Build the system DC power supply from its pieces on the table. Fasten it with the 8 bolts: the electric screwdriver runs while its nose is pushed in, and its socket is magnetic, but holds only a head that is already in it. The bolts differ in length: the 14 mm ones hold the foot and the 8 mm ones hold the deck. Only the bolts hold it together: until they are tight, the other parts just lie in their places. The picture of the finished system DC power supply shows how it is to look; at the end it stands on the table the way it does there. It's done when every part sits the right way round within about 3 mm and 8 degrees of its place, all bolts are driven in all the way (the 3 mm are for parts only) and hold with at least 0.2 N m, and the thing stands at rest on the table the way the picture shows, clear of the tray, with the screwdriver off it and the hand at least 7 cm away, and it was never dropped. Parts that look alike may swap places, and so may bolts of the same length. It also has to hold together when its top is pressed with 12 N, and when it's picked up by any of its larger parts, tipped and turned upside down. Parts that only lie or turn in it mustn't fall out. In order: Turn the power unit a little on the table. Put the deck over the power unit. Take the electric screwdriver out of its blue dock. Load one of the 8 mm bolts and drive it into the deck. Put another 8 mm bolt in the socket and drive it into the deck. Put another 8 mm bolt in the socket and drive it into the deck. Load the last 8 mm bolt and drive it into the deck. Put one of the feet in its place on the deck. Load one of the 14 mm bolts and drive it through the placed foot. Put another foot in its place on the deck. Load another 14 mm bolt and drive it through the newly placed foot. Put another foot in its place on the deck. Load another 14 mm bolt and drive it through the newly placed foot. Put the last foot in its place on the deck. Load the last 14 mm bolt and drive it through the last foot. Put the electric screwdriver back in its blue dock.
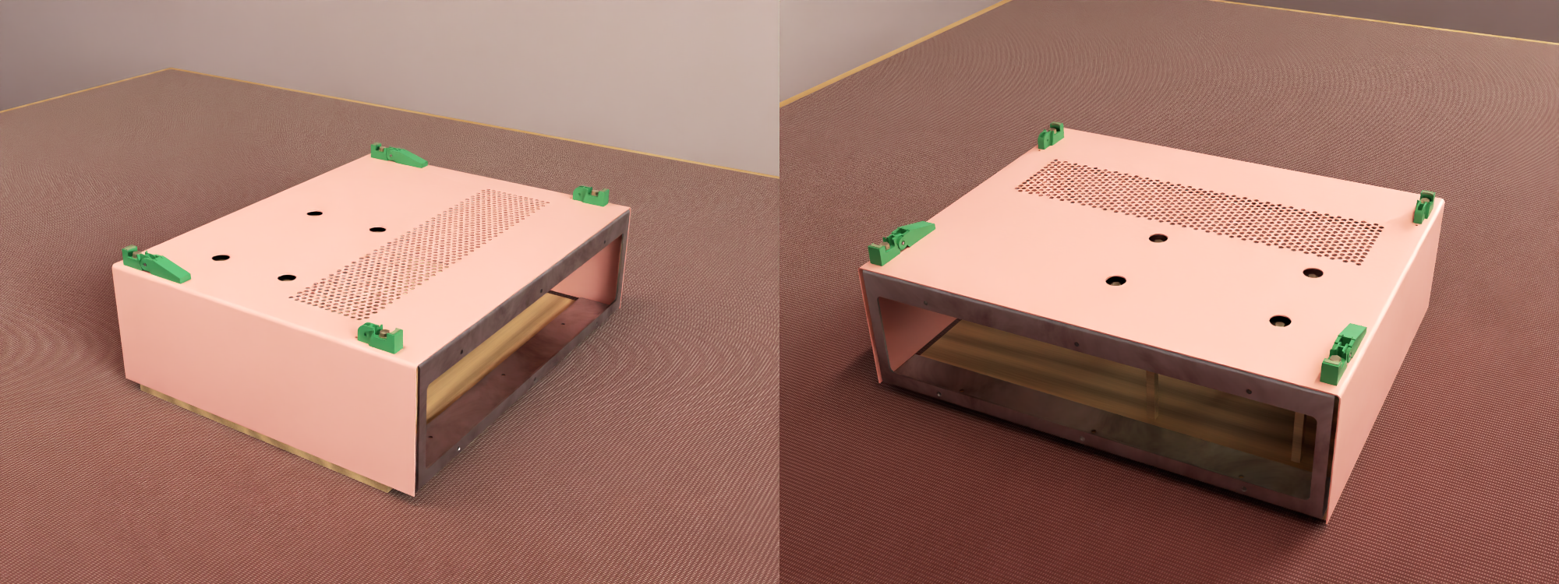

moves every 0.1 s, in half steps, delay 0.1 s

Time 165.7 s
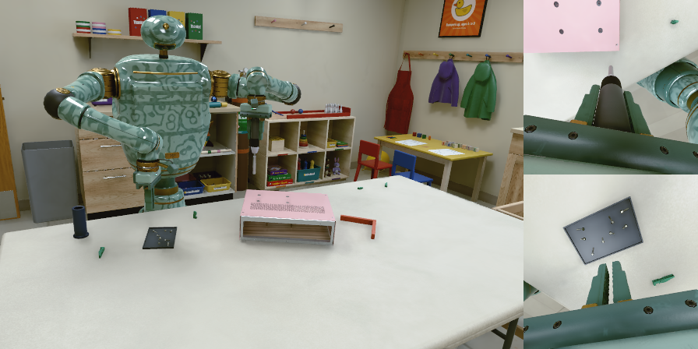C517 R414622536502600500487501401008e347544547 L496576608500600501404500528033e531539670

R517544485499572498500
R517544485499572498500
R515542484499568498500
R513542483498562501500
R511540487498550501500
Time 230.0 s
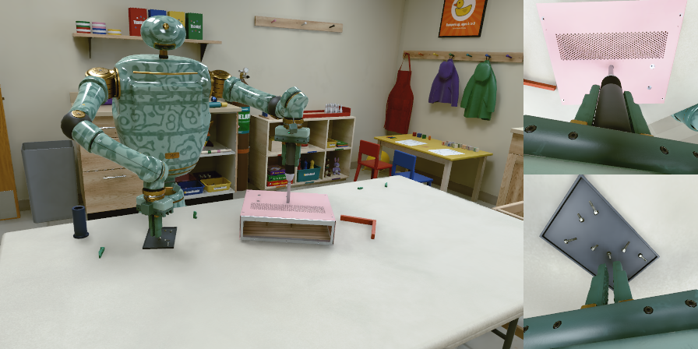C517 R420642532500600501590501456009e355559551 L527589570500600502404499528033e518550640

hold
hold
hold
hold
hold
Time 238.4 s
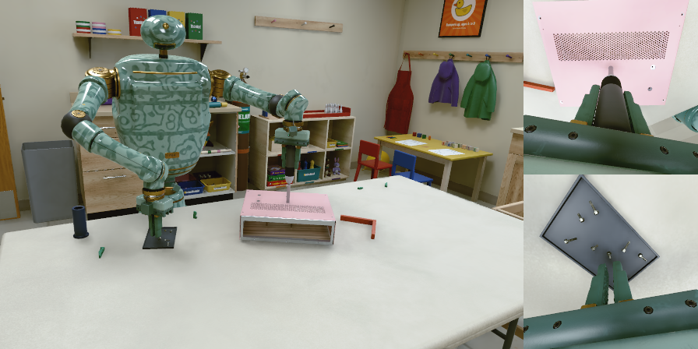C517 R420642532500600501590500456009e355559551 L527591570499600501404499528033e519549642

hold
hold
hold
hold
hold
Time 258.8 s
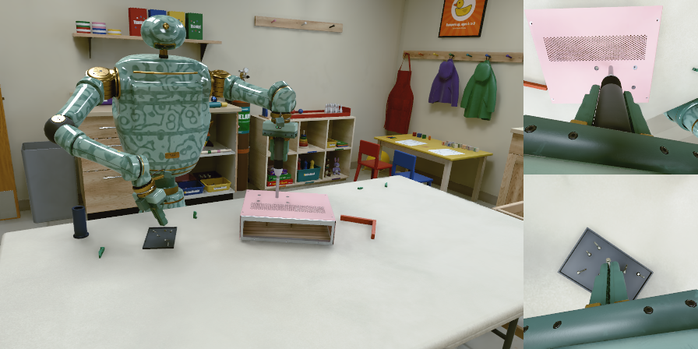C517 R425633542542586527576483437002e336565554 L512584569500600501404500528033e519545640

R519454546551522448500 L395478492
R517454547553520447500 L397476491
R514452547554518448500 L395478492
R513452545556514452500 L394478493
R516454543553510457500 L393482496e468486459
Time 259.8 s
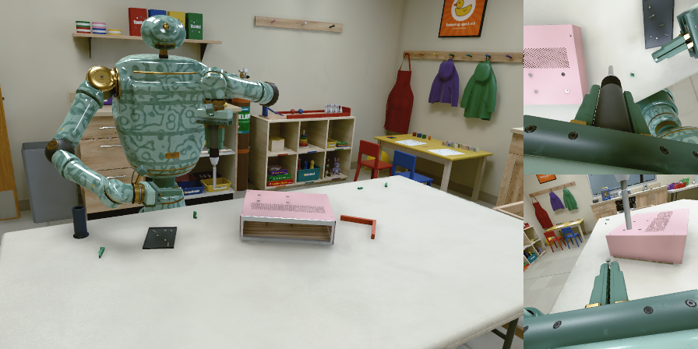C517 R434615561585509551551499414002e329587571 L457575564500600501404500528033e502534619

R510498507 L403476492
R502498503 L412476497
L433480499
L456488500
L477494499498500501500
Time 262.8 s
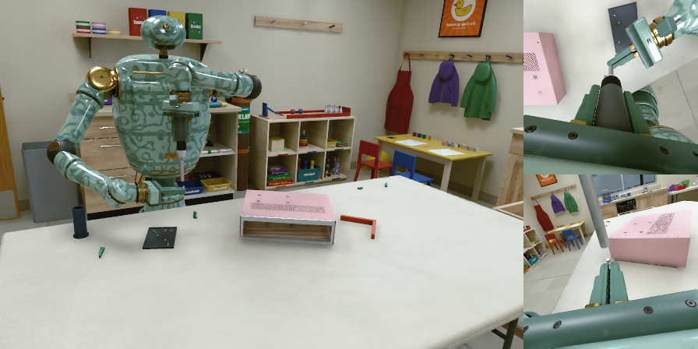C517 R436614562586509551551499414002e329588571 L435570563500600500404500528033e488529611

L504508505
L506514505
L506520505
L505520506
L504516505
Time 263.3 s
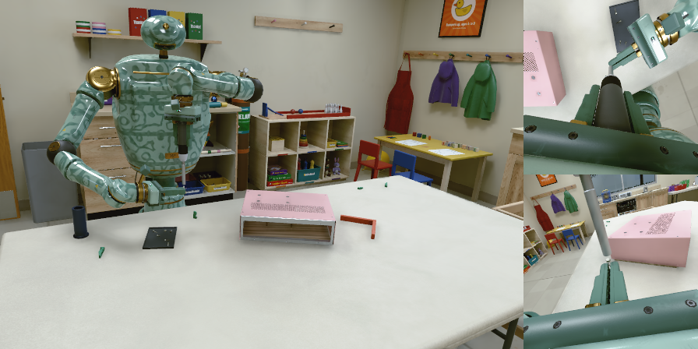C517 R436614562586509551551499414002e329588571 L436575564500600500404500528033e490532612

L501510502
L500506503e497514500
L500506503
L500504503
hold
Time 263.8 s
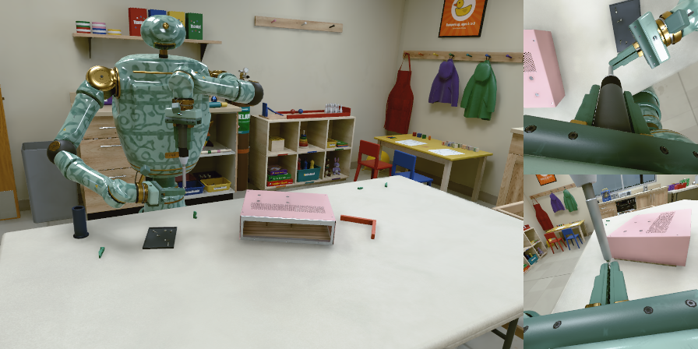C517 R436615562585509551551499414002e330587572 L437576564499600500404499528033e490534612

hold
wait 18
L498500501
L500496500
L498498501
hold
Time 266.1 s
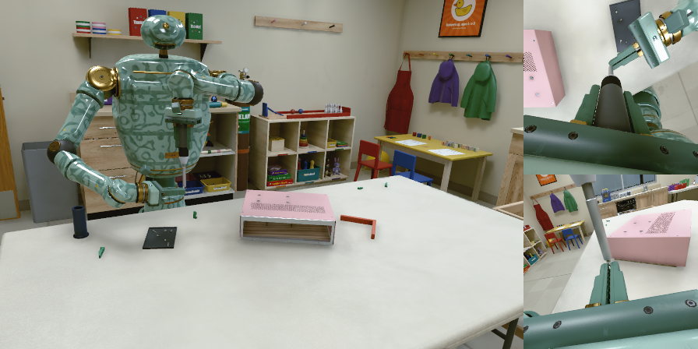C517 R436614562586509551551499414002e330587572 L437576564500600500404499528033e490534612

L496508501
L496514501
L498516501
L500516503
R500494500500500497505 L502512503
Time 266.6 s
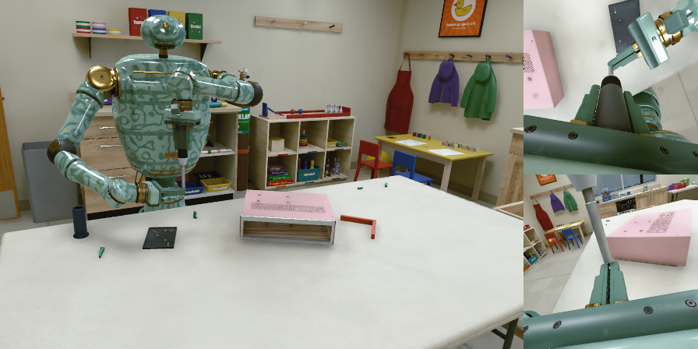C517 R436615562585509551551499414002e330587572 L436578564499600500404499528033e490535612

hold
hold
L500504503
L500498503
L502496503
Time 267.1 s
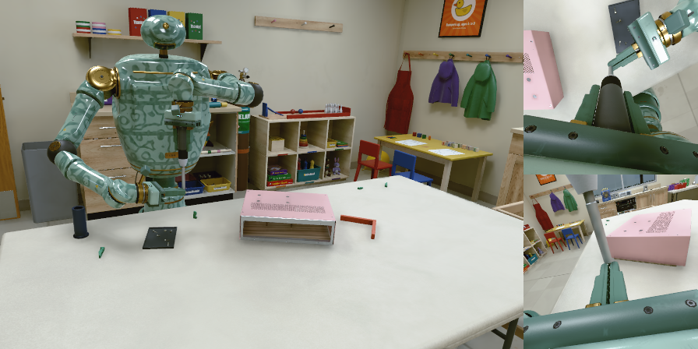C517 R436615562585509551551499414002e330587572 L436578564499600500404499528033e490535612

hold
hold
R498496501
L500502503
hold
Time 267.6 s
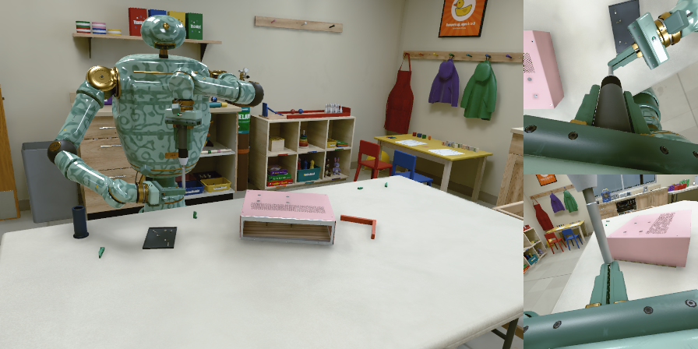C517 R436615562586509551551499414002e330587572 L436577564499600500404499528033e490535612

hold
hold
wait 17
R498496501502500499509
hold
hold
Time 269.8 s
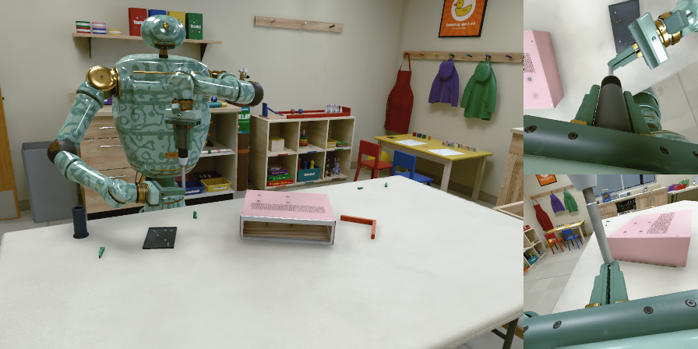C517 R436615562586509551551499414003e330587572 L436577564499600500404499528033e490535612

R500496500500500500509
hold
hold
R498496501500500497509
hold
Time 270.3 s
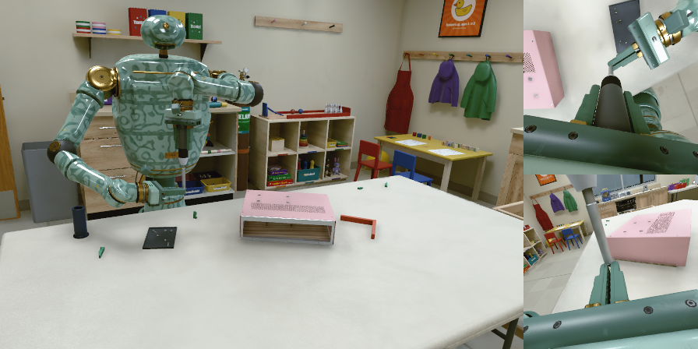C517 R436614562586509551551499414003e330587572 L436577564500600500404500528033e490534612

hold
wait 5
L498498501
L498494501
L500490503
L501488502
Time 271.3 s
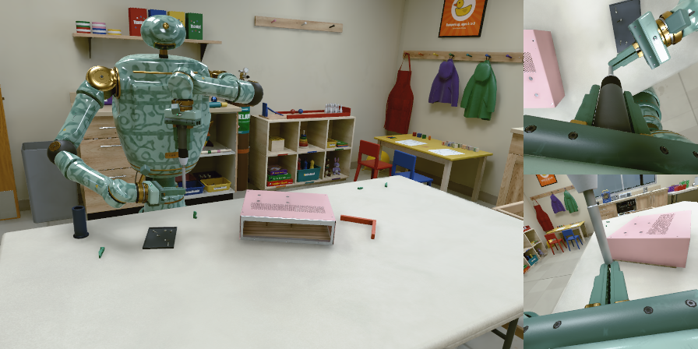C517 R436614562586508551551499414003e330587572 L436577564500600500404500528033e490534612

L501486502
L500484500
hold
hold
hold
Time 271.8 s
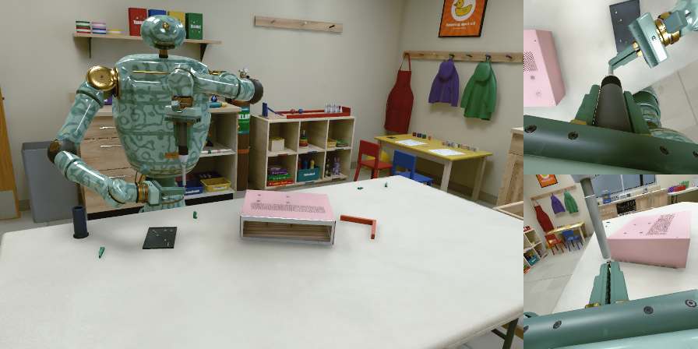C517 R436614562586508551551499414003e330587572 L436575564500600500404500528033e490532612

hold
hold
hold
hold
hold
R498498501500500500505
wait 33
R496498498 L500494503
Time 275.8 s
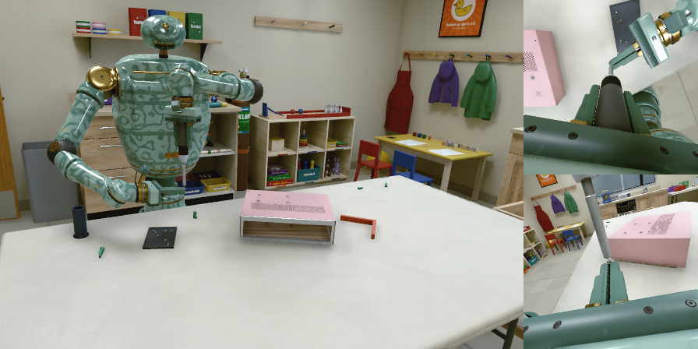C517 R436614562586508551551499414002e330587572 L436575564500600500404500528033e490532612

R491498494 L500488503
R482502486497500507500 L498482501
R476510478495500516500 L500478503
R472524468488500531500 L509478513
R473536460480502544500 L524482522
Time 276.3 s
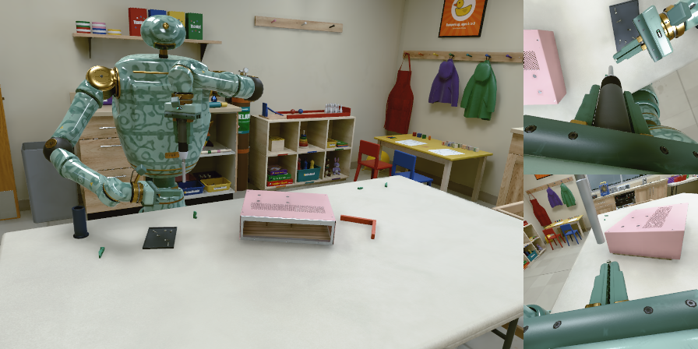C517 R431617557584520550551502414002e327583568 L437571565500600500404500528033e491529612

R475540452474504556500 L542490534
R476544446473504564500 L557496545e557504538
R475544442471506566500 L570502555
R472546441469506567500 L576508561
R472546441469508567500 L579510564503500500500
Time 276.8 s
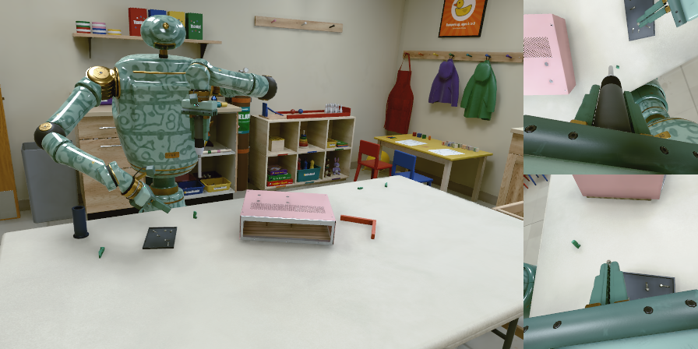C517 R424628543559572536545507411002e330568557 L453571577499600500404500528033e507530624

R473544438467508566500 L580508563e566514571
R472544441467508564500 L578506560
R470544445467510561500 L576506556
R474538454472508553500 L574506555
R481532467477506539500 L577510555
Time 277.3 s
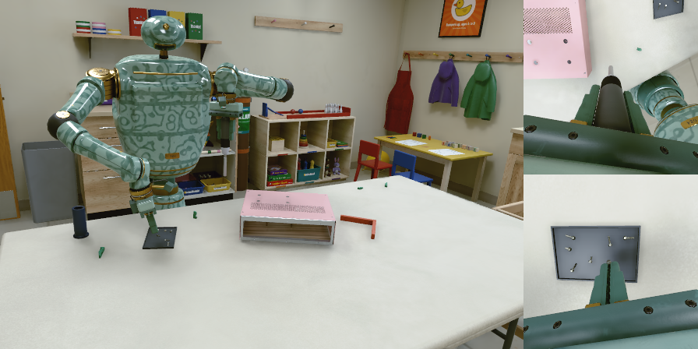C517 R417640528513599508534503406002e348559550 L473573592499600500404499528033e522533644

R489522481486504525500 L580510556e536520587
R493516493494502512500 L578510557
R497508500498500504500 L570506553
L560504545
L545502531
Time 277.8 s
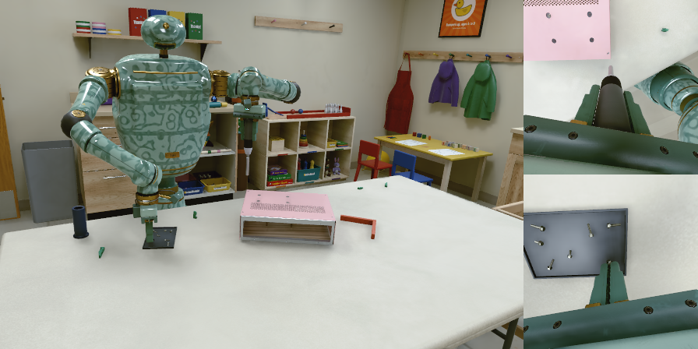C517 R416643525501600501532501405002e354559551 L493576605499600500404499528033e530537666

L527502520
L513498511
hold
hold
hold
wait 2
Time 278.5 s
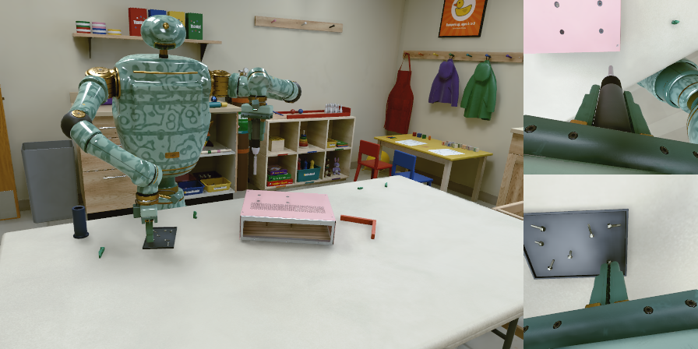C517 R416643525501600501532501405002e354559551 L497576608499600501404499528033e531537671

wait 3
R498500501
R498504501
R498508501
R498512501
R498512501
R500508500
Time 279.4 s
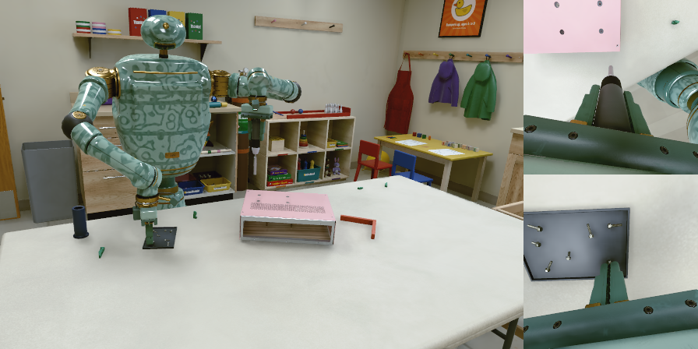C517 R416646525501600502532501405002e355560552 L497576608499600501404499528033e531537670

hold
R500500500
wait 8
R500500500500500500490
hold
hold
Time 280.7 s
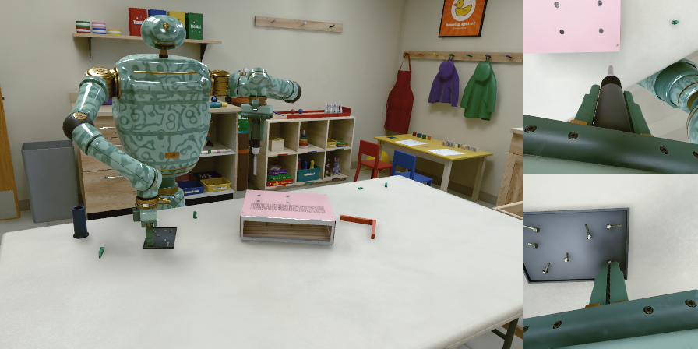C517 R416646525501600501532501405002e355561552 L496576608500600501404499528033e531537671

hold
R500500503500500500514
R500500503500500500507
hold
R500498500
R500496500
